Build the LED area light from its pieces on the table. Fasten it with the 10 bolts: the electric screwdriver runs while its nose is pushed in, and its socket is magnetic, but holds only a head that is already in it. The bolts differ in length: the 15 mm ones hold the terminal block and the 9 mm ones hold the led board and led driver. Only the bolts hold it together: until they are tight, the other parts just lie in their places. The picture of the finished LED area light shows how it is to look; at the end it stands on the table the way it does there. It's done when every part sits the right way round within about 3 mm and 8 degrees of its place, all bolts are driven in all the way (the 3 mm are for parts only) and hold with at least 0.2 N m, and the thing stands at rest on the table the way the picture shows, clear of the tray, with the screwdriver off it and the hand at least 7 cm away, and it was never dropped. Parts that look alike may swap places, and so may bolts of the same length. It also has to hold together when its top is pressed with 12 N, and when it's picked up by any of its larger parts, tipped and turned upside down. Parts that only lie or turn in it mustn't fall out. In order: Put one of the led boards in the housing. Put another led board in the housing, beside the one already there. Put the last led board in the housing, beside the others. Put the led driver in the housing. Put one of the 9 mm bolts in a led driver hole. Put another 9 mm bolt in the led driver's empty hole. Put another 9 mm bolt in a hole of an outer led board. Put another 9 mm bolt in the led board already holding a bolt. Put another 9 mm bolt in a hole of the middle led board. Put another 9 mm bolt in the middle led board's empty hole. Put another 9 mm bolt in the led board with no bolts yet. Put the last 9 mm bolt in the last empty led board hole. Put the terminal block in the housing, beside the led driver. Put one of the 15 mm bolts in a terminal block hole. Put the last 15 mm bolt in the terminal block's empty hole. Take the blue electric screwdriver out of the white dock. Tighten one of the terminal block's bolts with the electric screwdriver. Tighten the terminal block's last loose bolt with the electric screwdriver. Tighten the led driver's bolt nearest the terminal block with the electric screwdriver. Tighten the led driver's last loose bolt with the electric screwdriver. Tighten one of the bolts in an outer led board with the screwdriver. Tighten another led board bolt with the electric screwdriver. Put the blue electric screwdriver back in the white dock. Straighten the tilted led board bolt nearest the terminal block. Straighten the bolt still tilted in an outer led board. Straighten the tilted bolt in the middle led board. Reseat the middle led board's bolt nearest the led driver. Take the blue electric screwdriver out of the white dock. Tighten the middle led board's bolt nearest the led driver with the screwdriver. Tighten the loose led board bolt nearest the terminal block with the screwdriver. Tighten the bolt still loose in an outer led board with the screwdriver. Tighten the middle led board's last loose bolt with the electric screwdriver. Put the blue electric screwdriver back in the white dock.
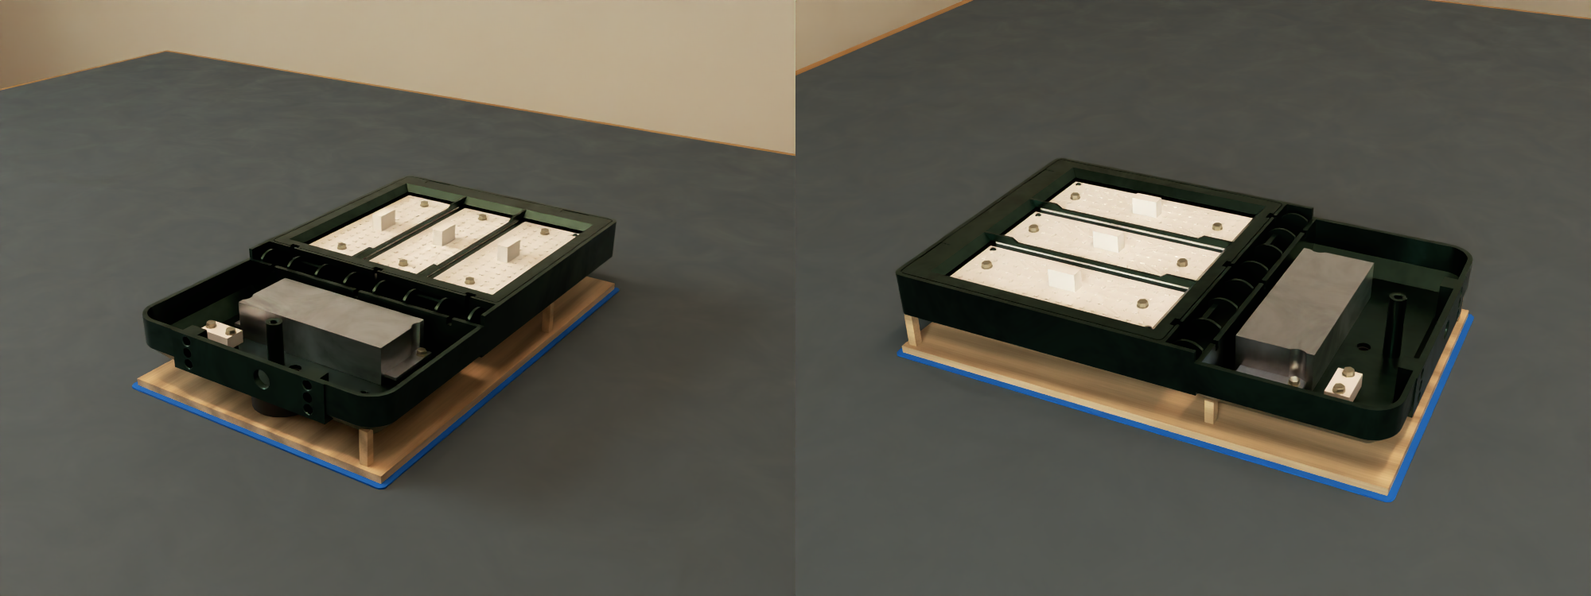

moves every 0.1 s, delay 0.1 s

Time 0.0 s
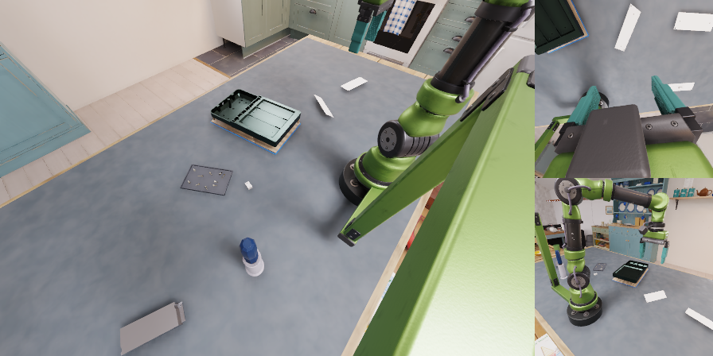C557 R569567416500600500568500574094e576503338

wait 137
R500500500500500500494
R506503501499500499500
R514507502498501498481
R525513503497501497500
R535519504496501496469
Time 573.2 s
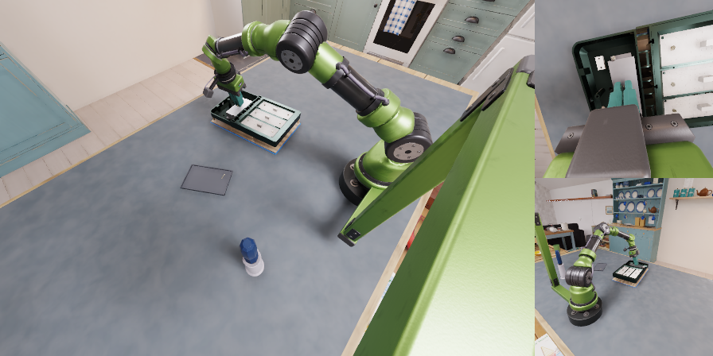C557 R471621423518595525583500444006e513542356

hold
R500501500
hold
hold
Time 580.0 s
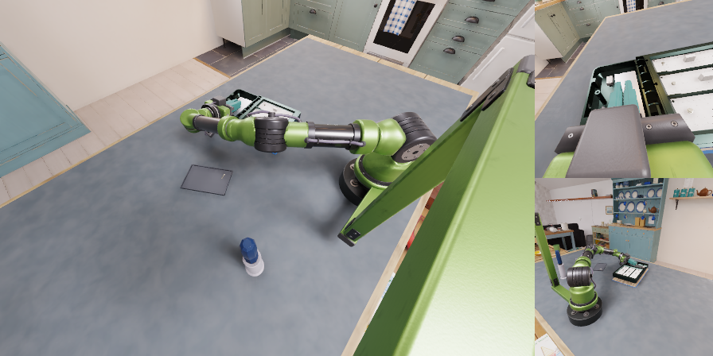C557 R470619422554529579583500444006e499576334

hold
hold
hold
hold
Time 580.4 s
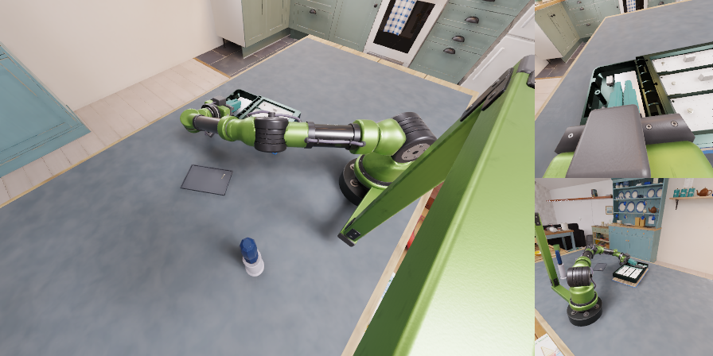C557 R470619422554529579583500444006e499576334

hold
R500499500496500502500
R500495500491500505500
R500490501485500510500
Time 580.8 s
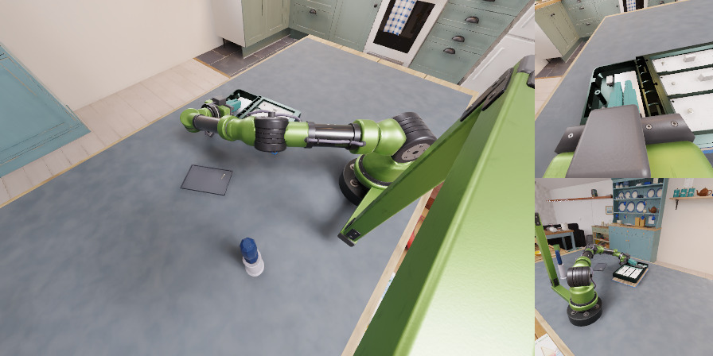C557 R470619422553533578583500444006e499573334

R500488502479500514500
R501490505476500516500
R502492508475499516500
R502495513475499517500
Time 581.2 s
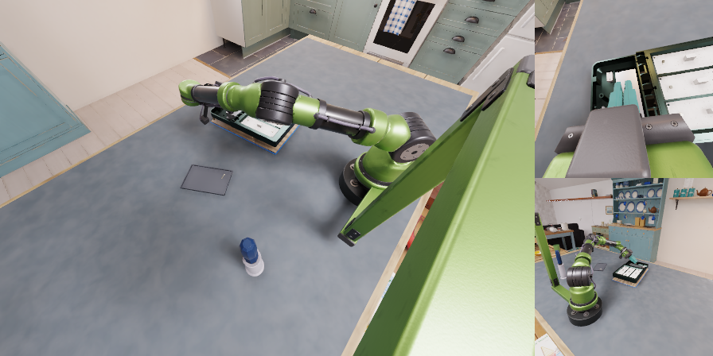C557 R470615423545561566583500444006e503557339

R502497519475500518500
R503498522475500518500
R502498522476499518500
R502499521476499518500
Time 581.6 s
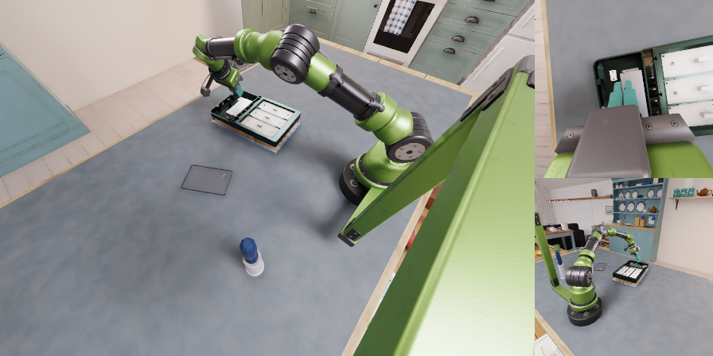C557 R471613430524589538583501444006e512544355

R502500522476499517500
R503504521478500516500
R503510518481500514500
R502514511487500509500
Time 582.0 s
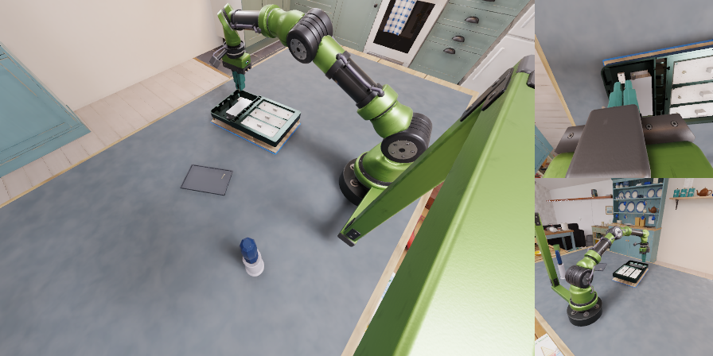C557 R472613439499600505583503444006e521546376

R500516505494500504500
R499512501
hold
hold
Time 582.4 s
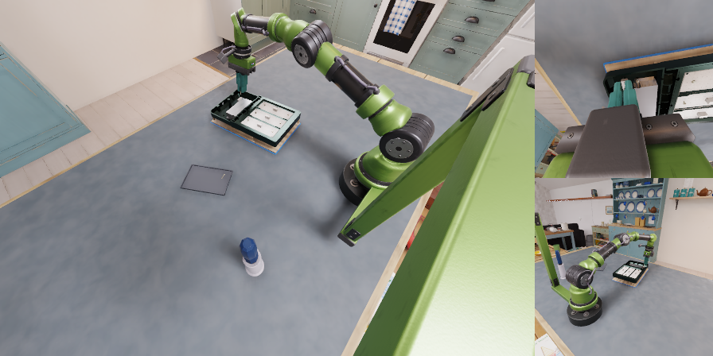C557 R473619442490599493583504444006e524553384

hold
hold
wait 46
R500502500
R500504500
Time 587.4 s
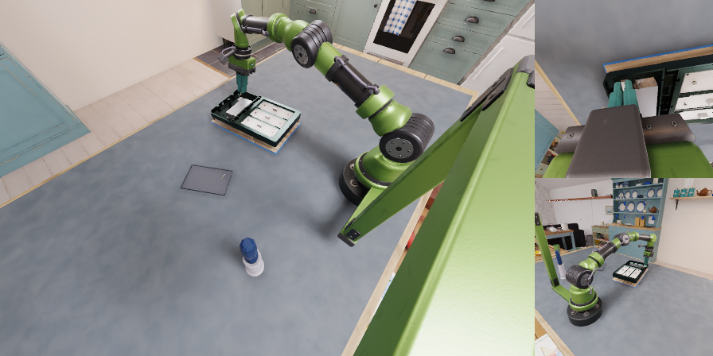C557 R473619442491599493583504444006e524553384

R499505500
R499505500
R500505499
R501506499
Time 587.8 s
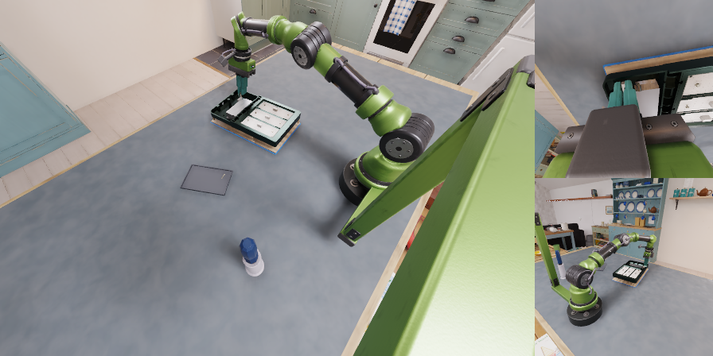C557 R473622442491599493583504444006e524554384

R500504500
R500503500
R500502500
R500503500
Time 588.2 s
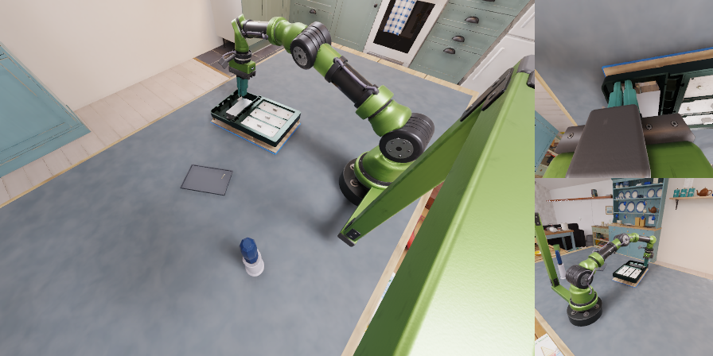C557 R473623442490599493583504444006e524554384

hold
R500500500
hold
hold
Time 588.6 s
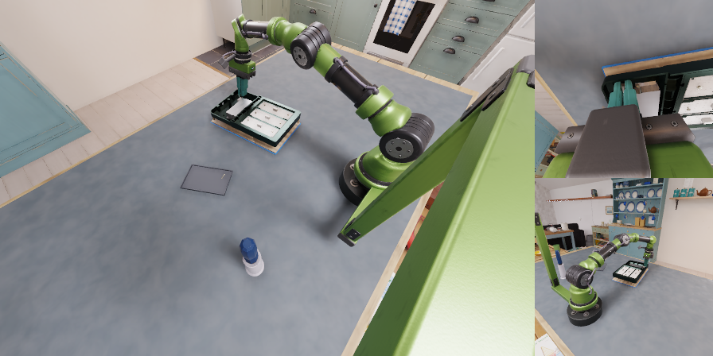C557 R473623442491599493583504444006e524554384

hold
hold
hold
hold
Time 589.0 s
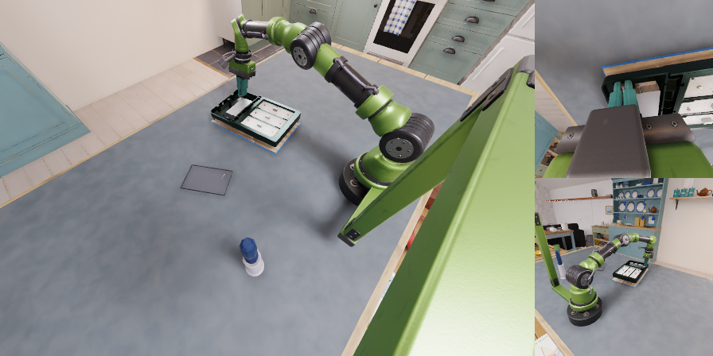C557 R473623442491599493583504444006e524554384

hold
R501500500
R501501500
R501501501
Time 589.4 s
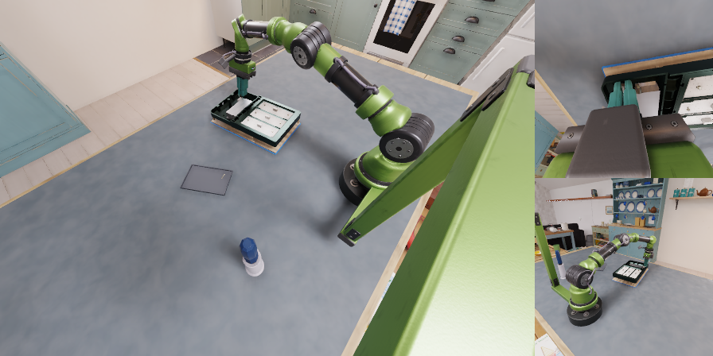C557 R473623442491599493583504444006e524554384

hold
R500501501
hold
R499500500
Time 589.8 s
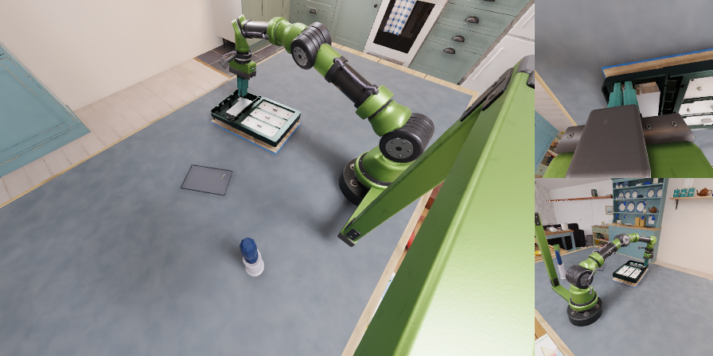C557 R473623442491599493583504444006e524554384

hold
R500500499
hold
hold
